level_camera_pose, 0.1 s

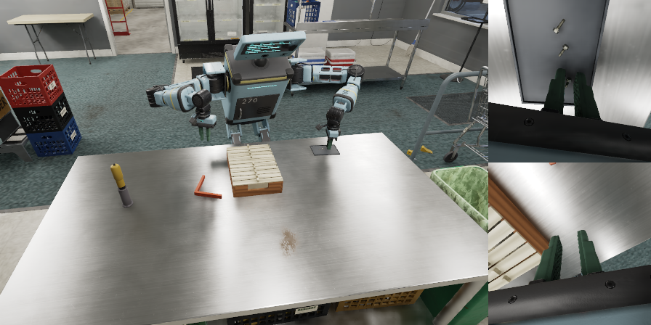R -194 742 1202, -1 100 -1, -97 0 24, 22. L 490 906 1374, 0 100 0, 8 0 100, 13. Base. Camera 1681, 0 60 80, 100 0 0
R452685550499600499403500524022 L623726593500600500508500600013 B500500500

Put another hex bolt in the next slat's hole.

L621726593500600500512500599013
